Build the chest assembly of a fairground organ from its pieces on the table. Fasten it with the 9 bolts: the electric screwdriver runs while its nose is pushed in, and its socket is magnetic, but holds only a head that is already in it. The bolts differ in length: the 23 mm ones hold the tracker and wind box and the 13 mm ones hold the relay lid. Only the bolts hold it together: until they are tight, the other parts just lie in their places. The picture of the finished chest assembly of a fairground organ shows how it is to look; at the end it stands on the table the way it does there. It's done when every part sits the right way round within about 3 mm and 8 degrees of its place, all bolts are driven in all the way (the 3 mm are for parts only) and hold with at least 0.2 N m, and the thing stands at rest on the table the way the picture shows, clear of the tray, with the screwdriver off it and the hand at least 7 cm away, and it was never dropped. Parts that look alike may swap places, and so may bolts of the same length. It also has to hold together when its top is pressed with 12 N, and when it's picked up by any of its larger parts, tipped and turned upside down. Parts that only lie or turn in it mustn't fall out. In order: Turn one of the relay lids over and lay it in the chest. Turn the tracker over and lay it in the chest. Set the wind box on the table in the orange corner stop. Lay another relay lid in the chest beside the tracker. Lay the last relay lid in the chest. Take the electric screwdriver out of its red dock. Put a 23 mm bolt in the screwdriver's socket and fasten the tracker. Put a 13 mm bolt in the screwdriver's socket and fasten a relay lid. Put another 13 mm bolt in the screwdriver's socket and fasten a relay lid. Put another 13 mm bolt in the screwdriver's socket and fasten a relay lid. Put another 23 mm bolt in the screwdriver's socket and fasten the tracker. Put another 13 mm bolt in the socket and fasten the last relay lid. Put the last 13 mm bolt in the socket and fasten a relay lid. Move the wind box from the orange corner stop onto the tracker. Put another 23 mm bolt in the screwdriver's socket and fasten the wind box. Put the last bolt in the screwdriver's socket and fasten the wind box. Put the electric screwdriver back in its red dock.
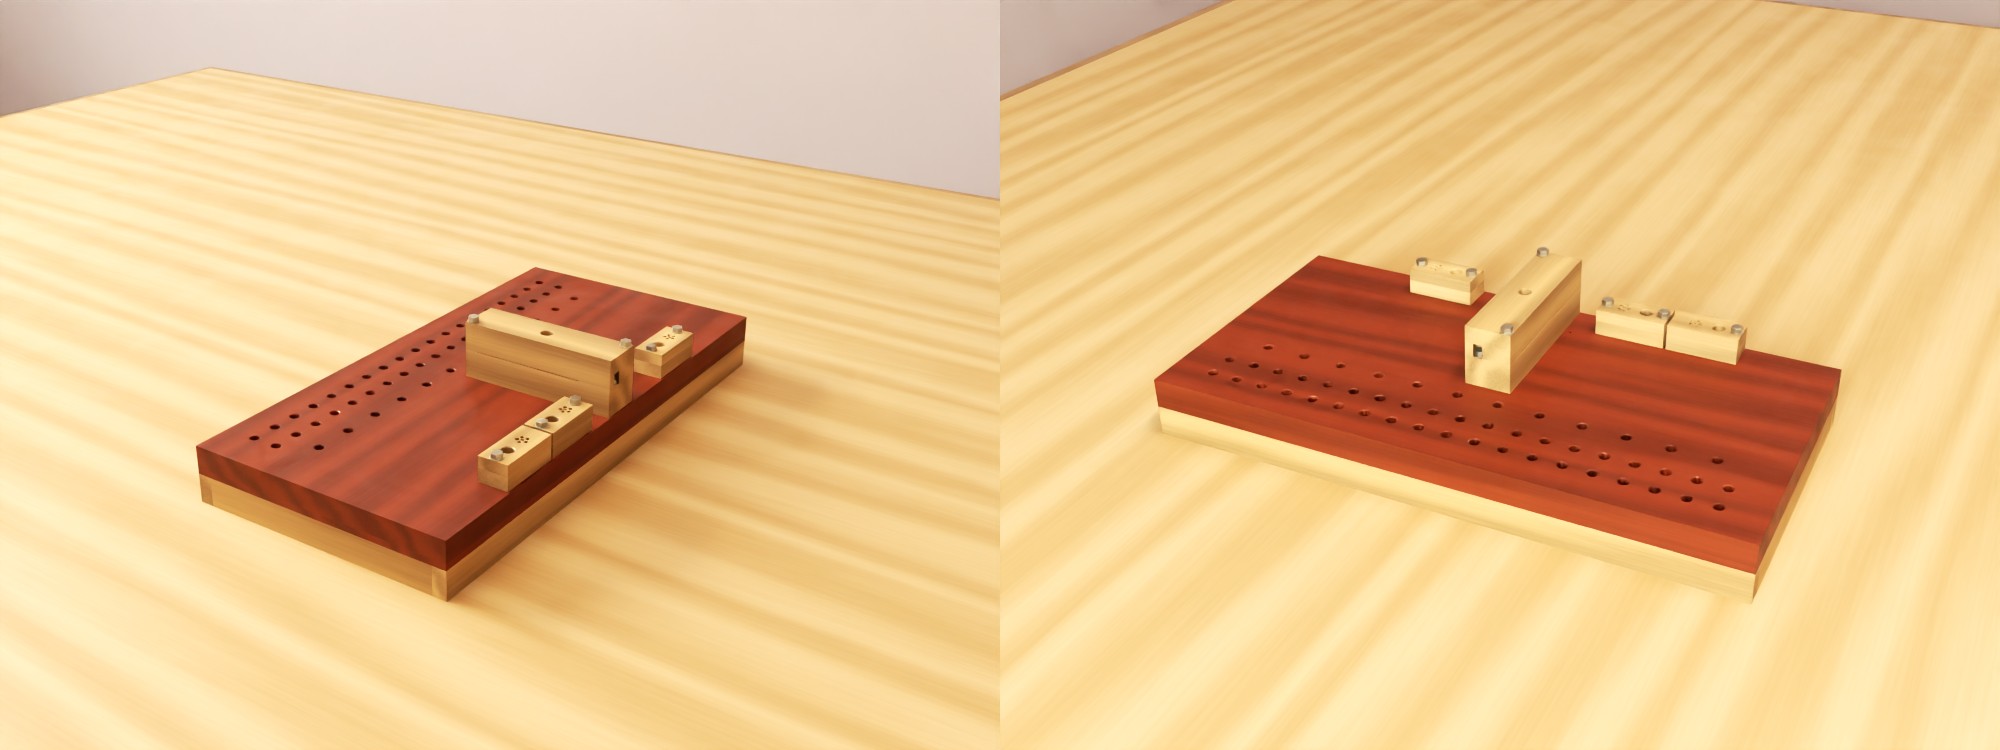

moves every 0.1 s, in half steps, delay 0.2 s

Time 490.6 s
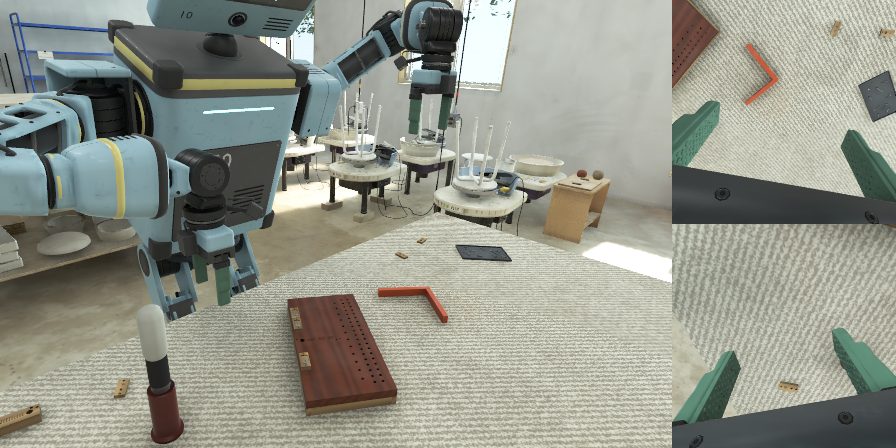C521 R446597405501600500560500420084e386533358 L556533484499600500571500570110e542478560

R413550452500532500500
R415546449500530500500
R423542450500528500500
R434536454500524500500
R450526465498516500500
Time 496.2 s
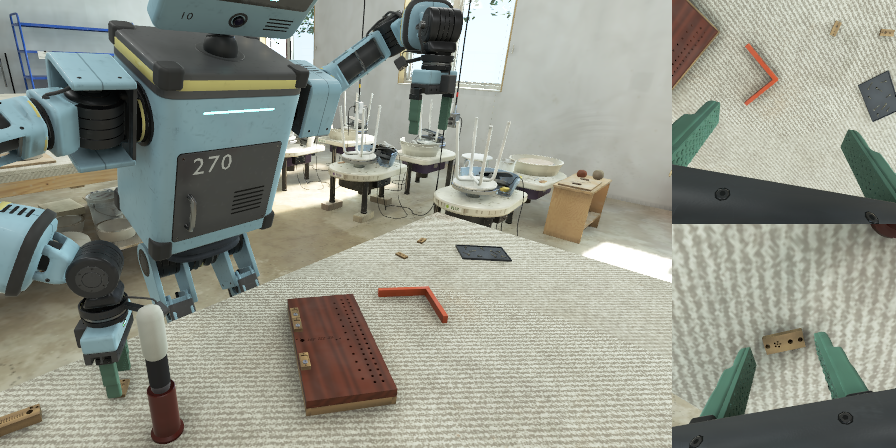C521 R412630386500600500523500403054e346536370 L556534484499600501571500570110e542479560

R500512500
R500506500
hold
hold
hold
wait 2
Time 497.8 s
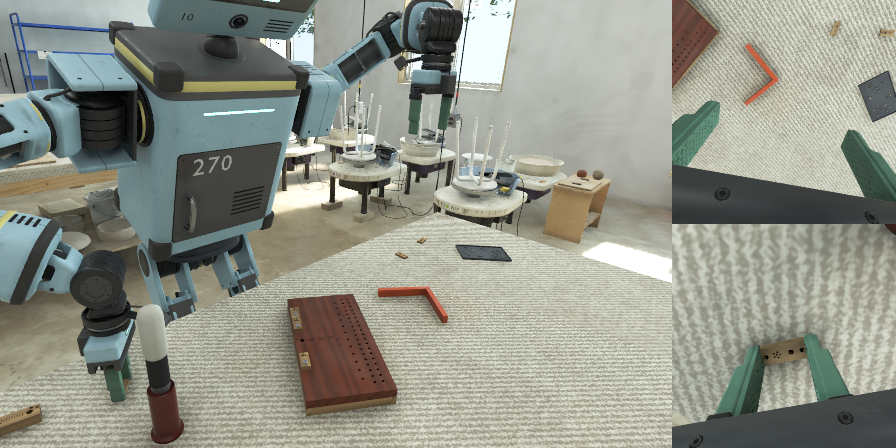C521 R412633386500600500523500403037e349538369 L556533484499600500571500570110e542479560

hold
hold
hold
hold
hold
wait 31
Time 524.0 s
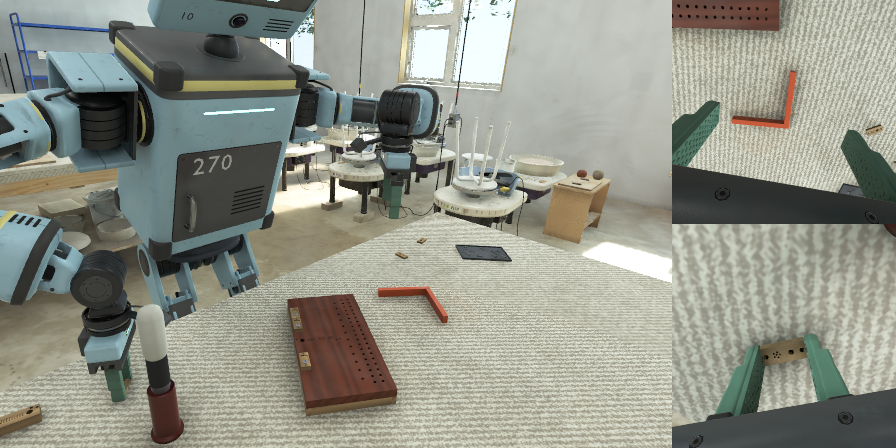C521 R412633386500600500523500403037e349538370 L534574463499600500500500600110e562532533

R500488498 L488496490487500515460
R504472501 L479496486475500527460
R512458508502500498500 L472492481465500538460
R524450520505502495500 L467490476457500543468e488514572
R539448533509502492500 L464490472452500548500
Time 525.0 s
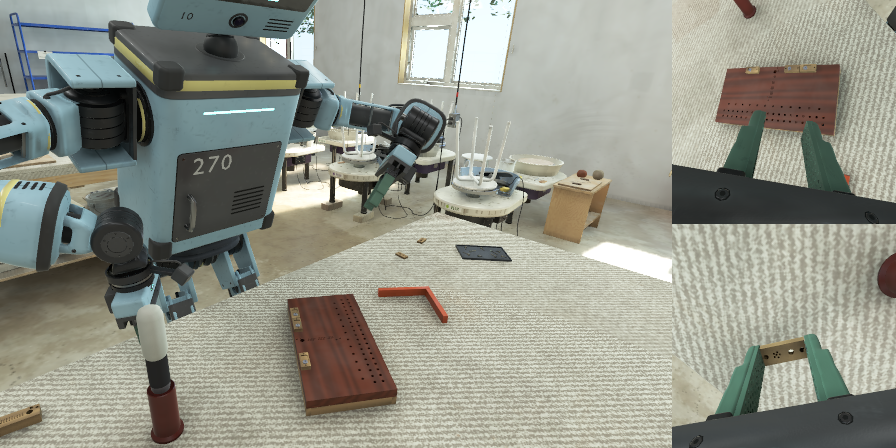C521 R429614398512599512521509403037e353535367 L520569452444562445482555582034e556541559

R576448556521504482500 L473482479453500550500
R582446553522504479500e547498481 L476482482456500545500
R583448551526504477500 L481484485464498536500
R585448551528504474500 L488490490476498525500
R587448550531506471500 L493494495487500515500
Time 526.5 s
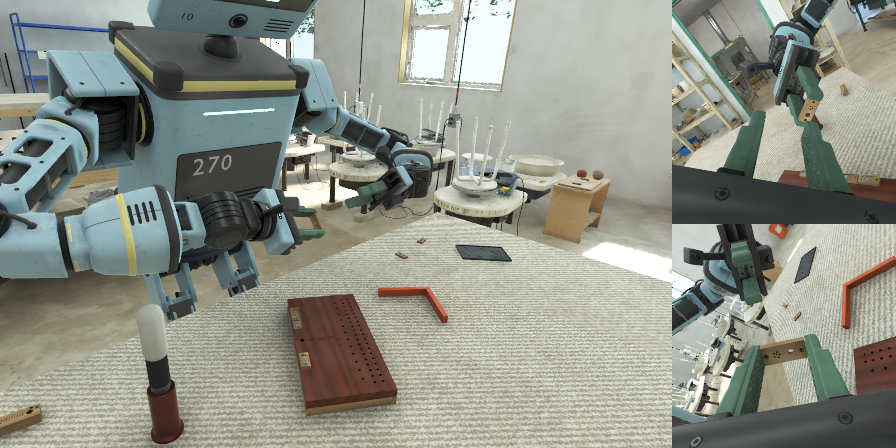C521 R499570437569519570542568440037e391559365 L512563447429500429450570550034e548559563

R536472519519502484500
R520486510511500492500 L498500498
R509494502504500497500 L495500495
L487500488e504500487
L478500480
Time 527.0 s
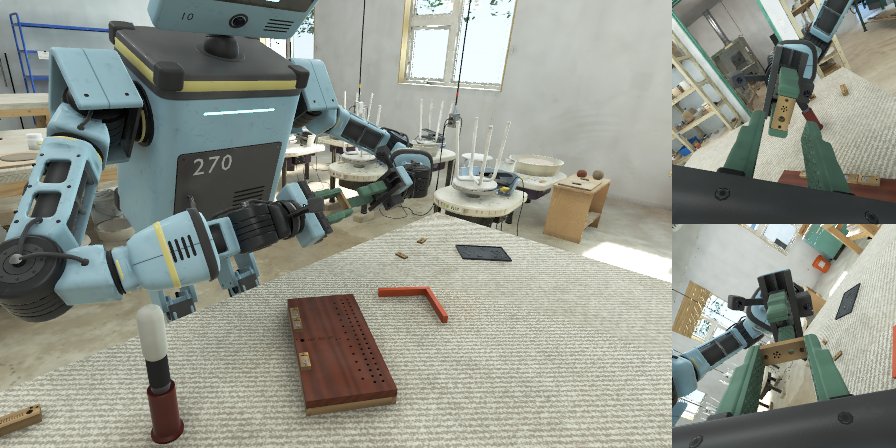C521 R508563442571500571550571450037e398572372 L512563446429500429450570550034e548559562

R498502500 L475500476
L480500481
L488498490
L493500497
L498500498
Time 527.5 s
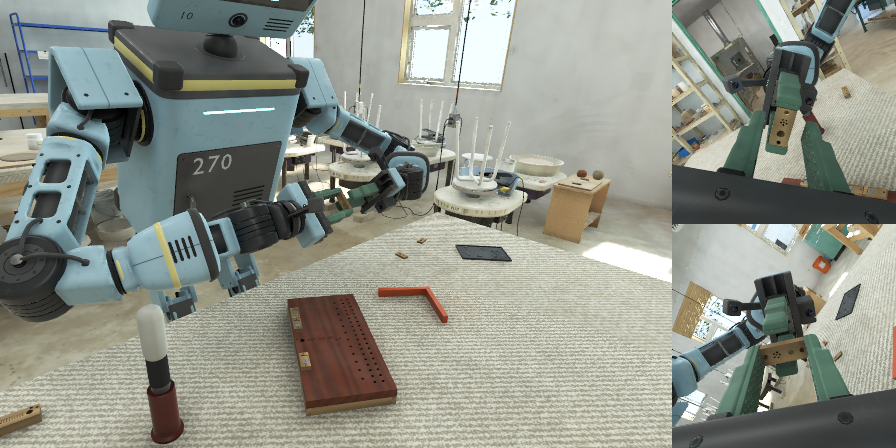C521 R508563441571500570550571450037e398572372 L507563442429500429450570550034e549561558

hold
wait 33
L500500500500500500489
L502502498
L503502493
hold
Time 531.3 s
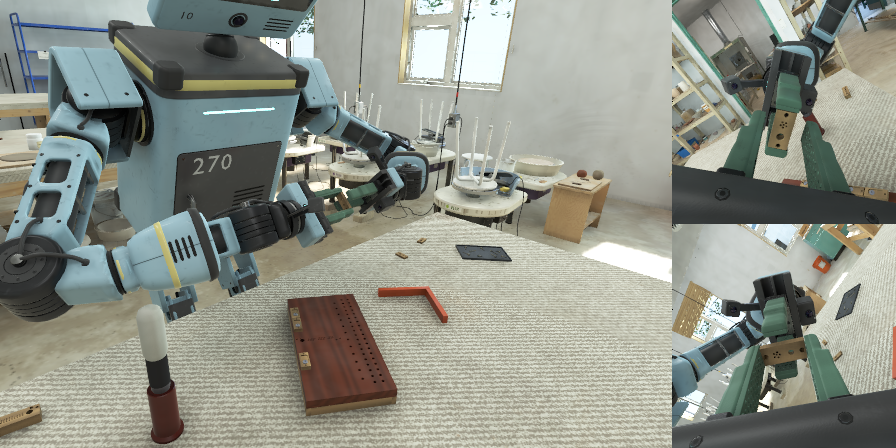C521 R508563441571500570550571450037e398572372 L506563441429500429450570550030e549561557

hold
hold
L500500500500500500477
hold
hold
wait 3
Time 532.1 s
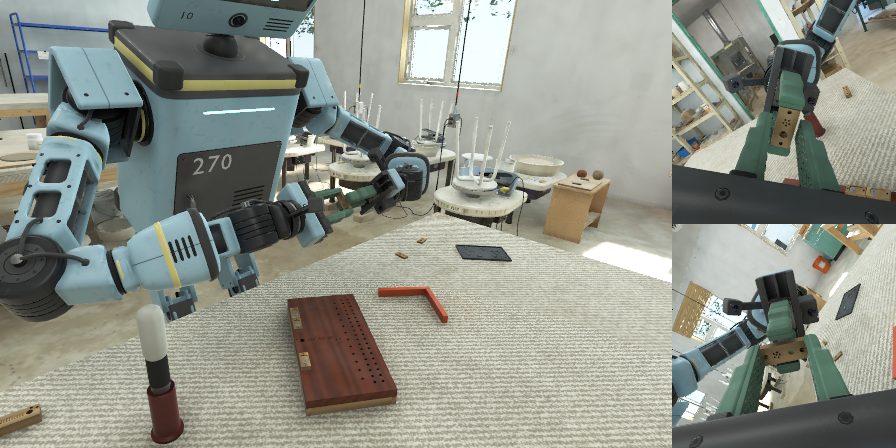C521 R508563441571500570550571450037e398572372 L507563440429500429450570550023e549562556

hold
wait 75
R500500500500500500516
hold
hold
hold
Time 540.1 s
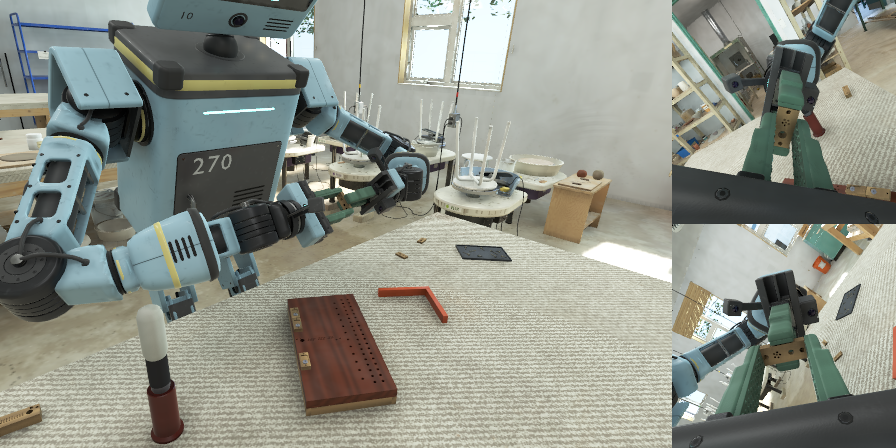C521 R508563441571500570550571450039e398572372 L507563440429500430450570550016e549562556

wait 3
R498500498
R493500493
R483502485500500502500
R469506476501500506517
R451512469503500514500 L502500502
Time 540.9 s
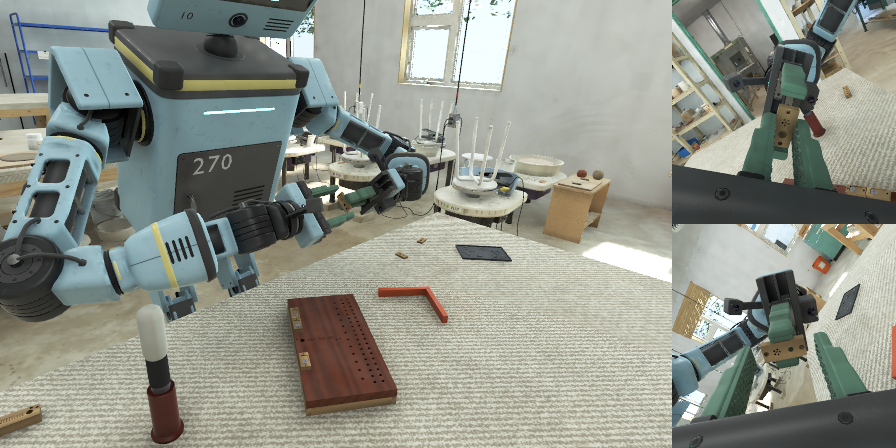C521 R506563440571500570550571450053e397572372 L507563440429500429450570550016e549562556

R434518466507500527500 L505500505
R420526467510504541500 L507506505508500500500
R410532467512506553500 L508516498518500500500
R408534467514510560500 L501528485531498500500
R412532468515514566500 L493540473545496501500
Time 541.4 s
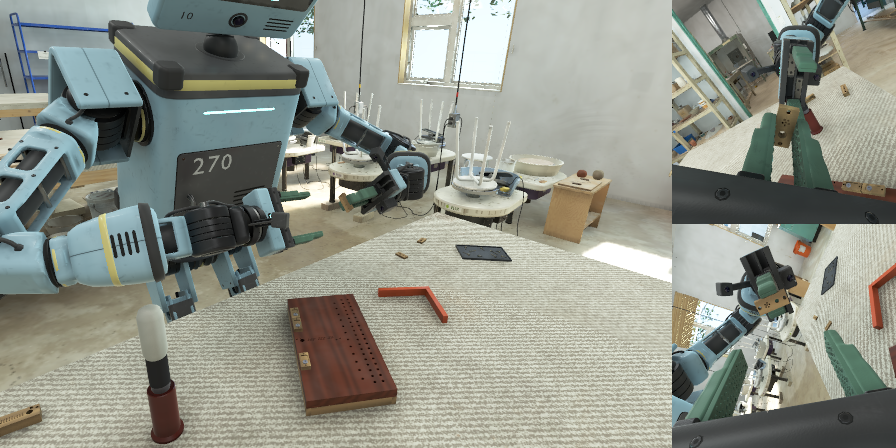C521 R490568432571514569529584453070e381563367 L508564441429503430449568553016e550561557

R420524467515518564500 L485546464556492503500
R426522466512520563500 L482550459562488502500
R432520464510522561500 L479550455561486500500
R438516463509526557500 L477548456559482501500e529432411
R440516463509528555500 L477548458559478499500
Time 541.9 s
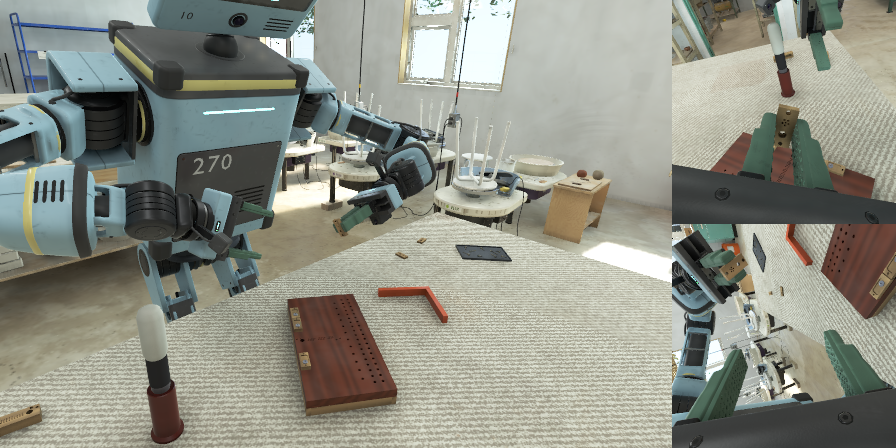C521 R468575422564545562470589466070e362540364 L505576432433533434444536575016e557552546

R440518463507532556500 L482548459556476497500
R439520461504534554500 L484550458556472497500
R436520453504538552500 L484550458556468495500
R428524447502542553500 L483550456556464493500
R422530446500544551500 L483552456553462492500
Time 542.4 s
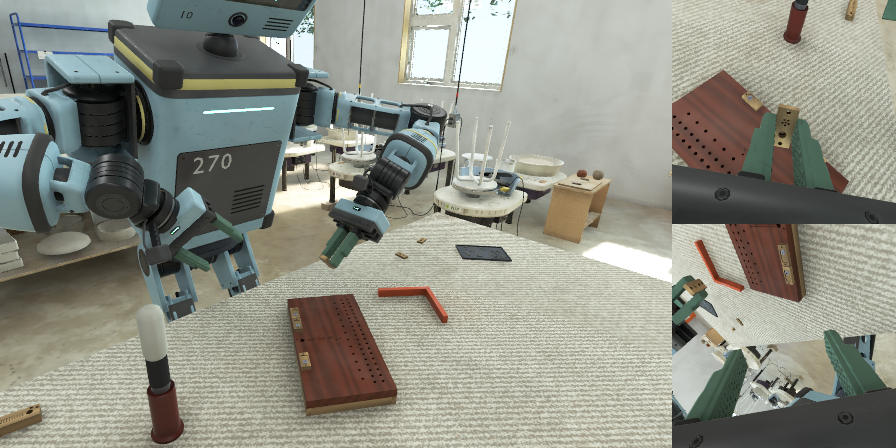C521 R451580412550572549423563487070e350531368 L499589421447566447428497569016e561535520

R418534445497546549500 L483552456553458488500
R415538441496546544500 L484550458550456486500
R410540438493546538500 L484548458546456485500
R406542439492544534500 L483546456543454481500
R407544441492540530500e456494543 L484542458539452478500
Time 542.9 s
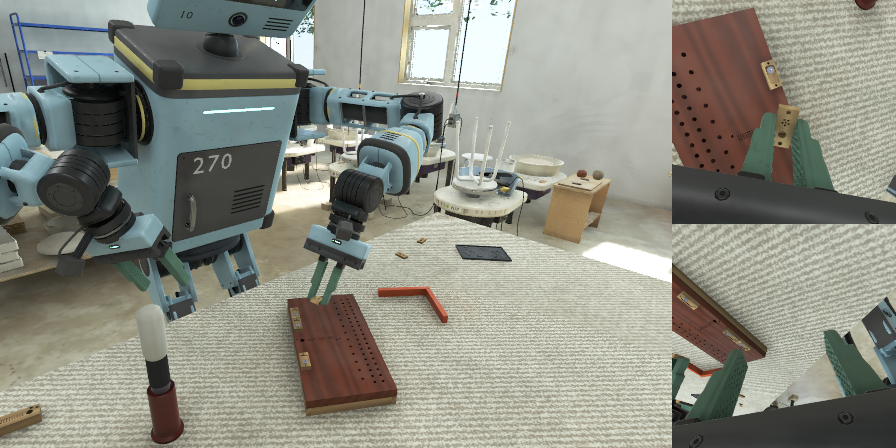C521 R429589396531590530406524525070e338527376 L495603409470591471407479531016e552526489

R407548441491536528500 L484544460534454477500e411508409
R410548444490534524500e465494539 L485546464530458478500
R412548448488532521500 L490536469521468482500
R411552450489530518500 L491540483514480489500
R413550450489530516500 L496524491507490493500
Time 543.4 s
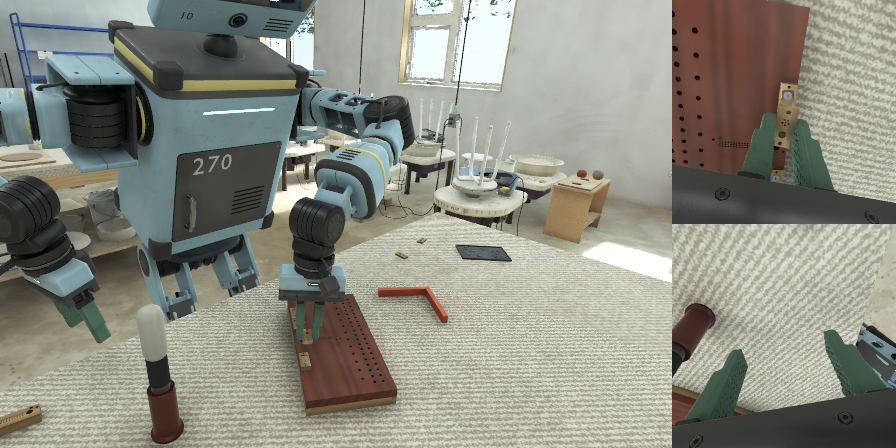C521 R405601380515598514417504556070e326524388 L491615398495600496401495487016e530527463

R419552451489528514500 L500516498
R426548455491524514500e491498514 L500508500
R433538462492518512500
R454526474493512507500
R473516487494508503500
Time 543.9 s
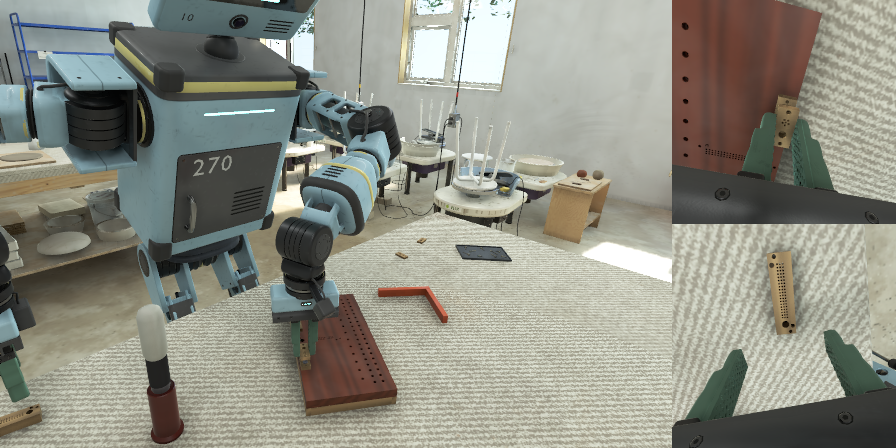C521 R383615367502600503434500575070e321522394 L490620396500600501402500480016e522532458

R489510494
R497502496 L500502500
hold
hold
hold
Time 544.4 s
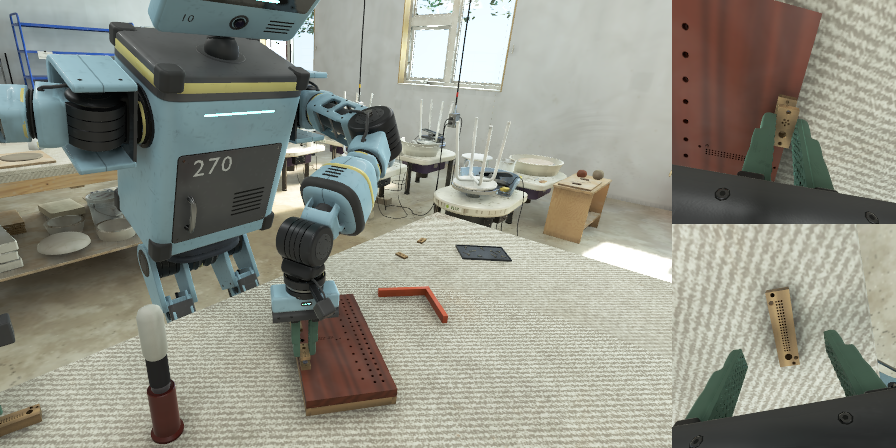C521 R377618364500600499438501578070e320521395 L490620396500600501402500480016e522533458

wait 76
L502502500
L502506500
L502508500
L502506498
L502508498
L500510500
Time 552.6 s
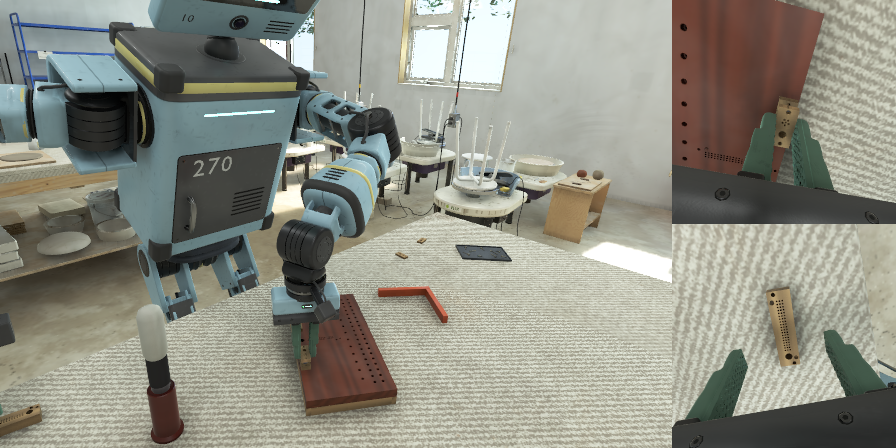C521 R377618364500600499438501578070e320521395 L491621396500600501402500480016e522533458

L500508502
L501504504
L498502502
L498498500
hold
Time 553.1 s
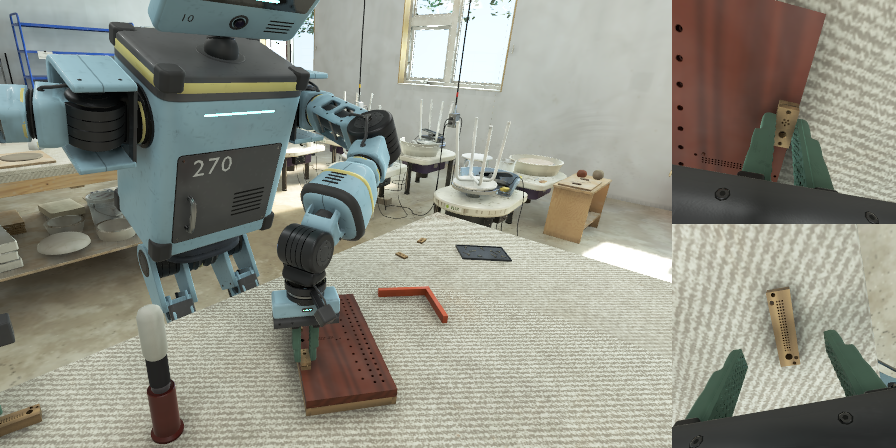C521 R377618364500600499438501578070e320521395 L491623396500600500402500480016e522534458

L502500500
L502500502
L501498506
L499498504
R500500502500500500470 L498500500
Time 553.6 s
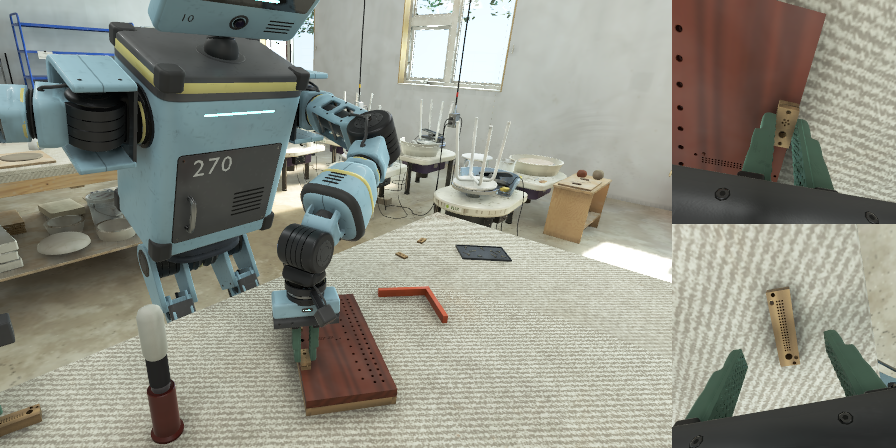C521 R377618364500600499438501578070e320521395 L491623396500600500402500480016e522535458

R505506505500502500500 L499500496
R514516509500504500500 L503498495
R525528515500506500500 L504500497
R533538522500508500500 L502502502
R528542519500508500500 L500502500
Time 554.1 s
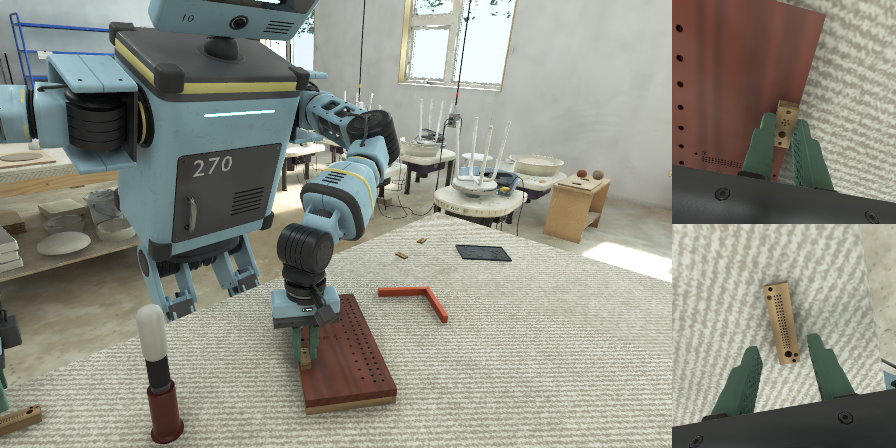C521 R380620365501600499439501579040e321522394 L491623396500600501402500480016e522535458

R518544511500506500500 L500498498
R507540503 L500500498
R500534500 L500504498
R500524498
R500514500 L500504498
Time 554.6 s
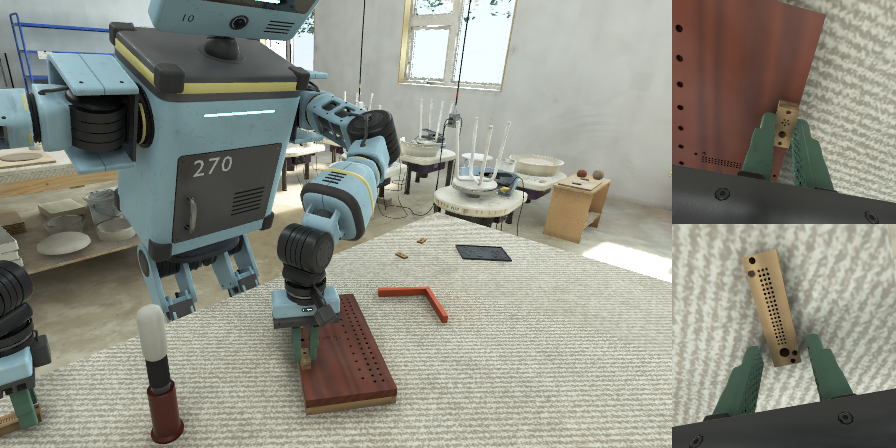C521 R385631369500600499443501582040e327526386 L491623396500600501402500480016e522535458

R500506500
hold
hold
hold
R498504500500500500500
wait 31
R498504500500500500460
hold
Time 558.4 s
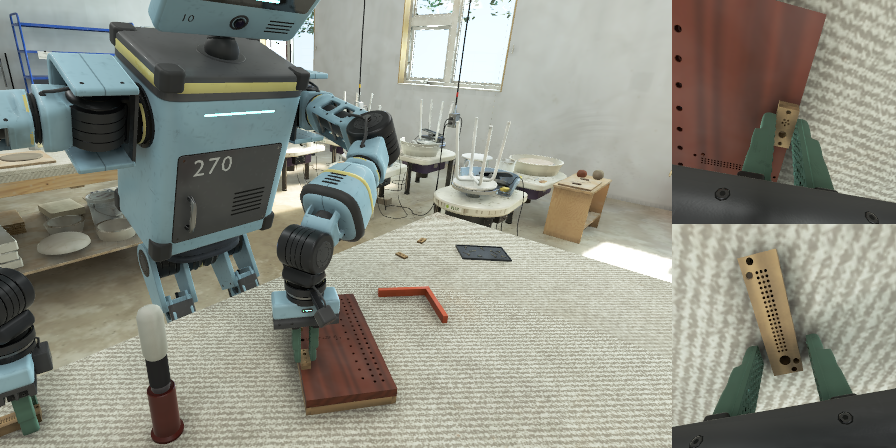C521 R385633369500600500443500582040e329527384 L491623396500600501402500480016e522535458

hold
hold
hold
hold
hold
R501506496
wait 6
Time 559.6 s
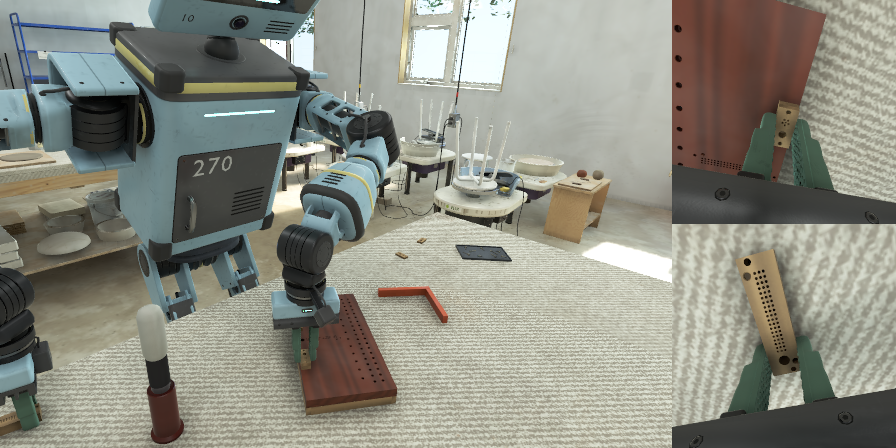C521 R384633369500600500443500582023e329527384 L491623396500600501402500480016e521535458

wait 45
L500504498500500500515
R502500498 L500504498500500500513
R502492498
R502476502500498500500 L502500500
R505460507502494498500
R517448515505486495500 L500494502
R527440525508474490500 L500488500
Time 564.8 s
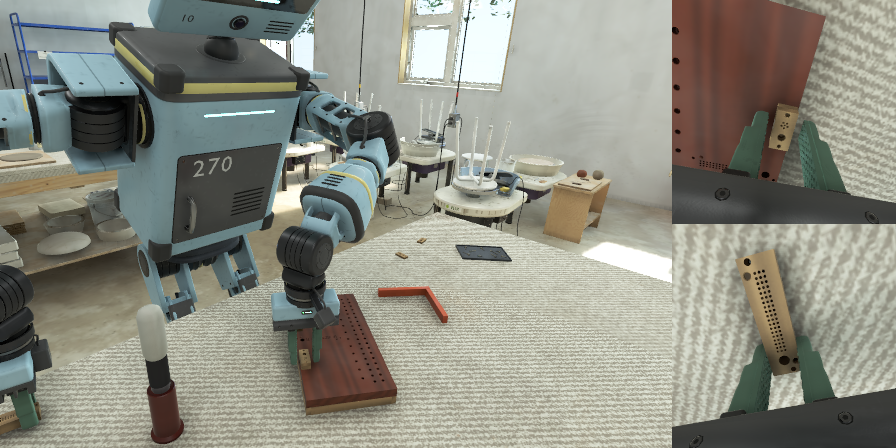C521 R385631369500600500443500582023e328527385 L491624396500600501402500480029e521535458

R539434535511458484500e479490527 L500476500
R550430545514446479500 L500464502498502502521
R559432552513442473500 L506450509493506507500
R560440556513440471500 L510446520489512514500
R562442555510440467500 L519436533476520521500
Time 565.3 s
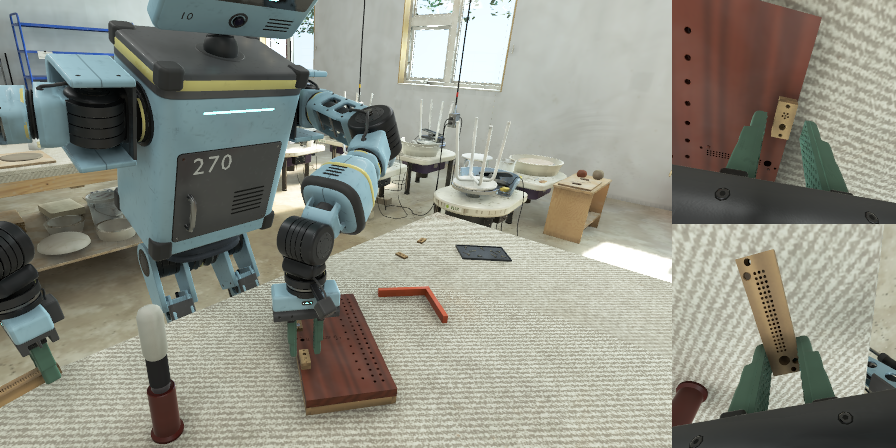C521 R393614376511599509421503561023e323523392 L491618396500600500402500481039e523531459

R564448555508442466500 L522434549467526527500
R565452552505444464500 L524430559459530532500
R565454550503444463500 L524428560454532534500e601494641
R566456548500446459500e513514483 L525426564449532530500
R566458546498448458500 L524426562446532527500
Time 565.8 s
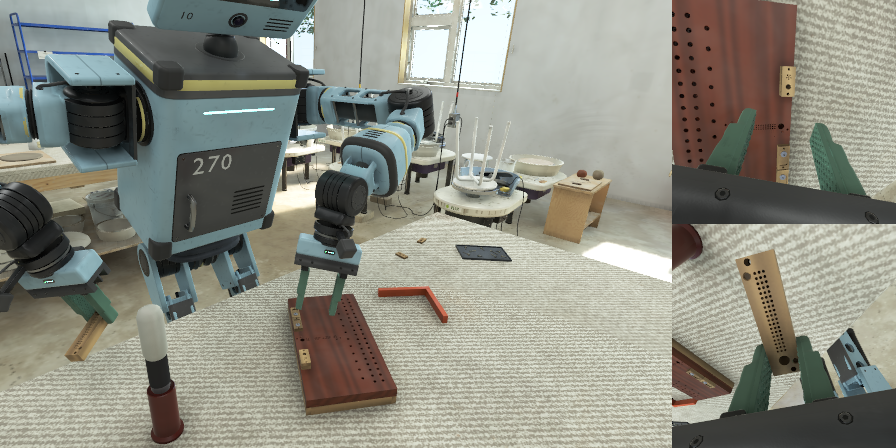C521 R410599391529592528404526512023e323523391 L495601406478595477403478503050e546523480

R568462546497450456500 L523428565446530527500
R570462545495450452500 L524418560442526526500
R570472545493456453500 L528426560443522523500e505570650
R571474541491460455500 L530430559445518519500
R571474539491462455500 L530432561444516517500
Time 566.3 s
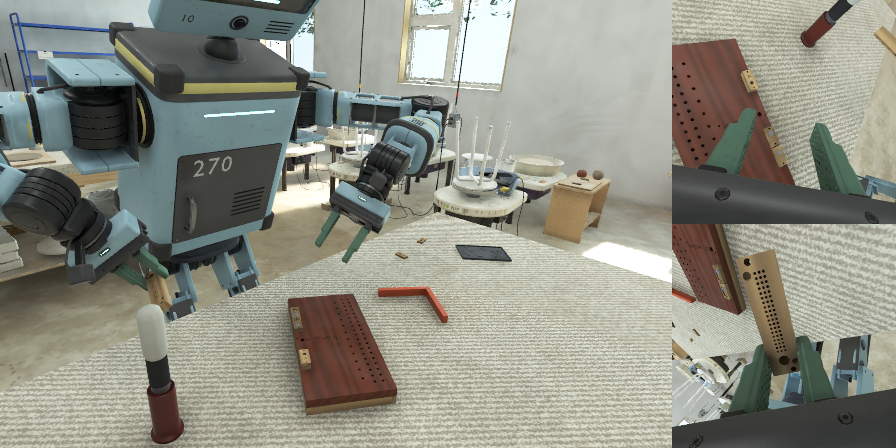C521 R428588404545577545428561468023e329526384 L502581424446565446416467544050e562531522

R570476537489464453500 L531436563444514517500
R572472535486466452500 L531432563444510515500
R576472536486468448500e563512457 L528434558448506514500
R581474539485468444500 L524442550454506513500
R585474538483470442500 L519460535465504511500
